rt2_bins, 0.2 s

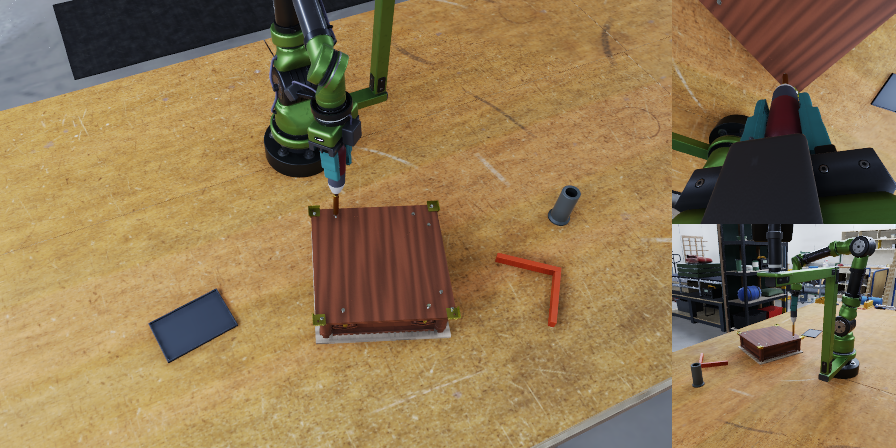R 274 -28 248, 8 6 -100, 60 -80 0, 33. Camera 943 -341 1097, -53 24 -81, 41 91 1

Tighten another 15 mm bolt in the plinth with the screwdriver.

0 128 128 125 128 128 128 188
